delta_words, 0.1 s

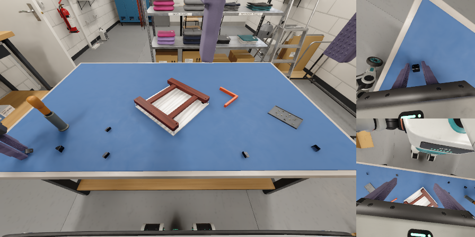R 99 48 139, 0 100 0, -100 0 -1, 128. L -673 510 254, 0 100 0, -62 0 79, 41. Base. Camera 526, 0 75 66, 100 0 0

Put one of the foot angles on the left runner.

L right 0 tipaway 0 close 40
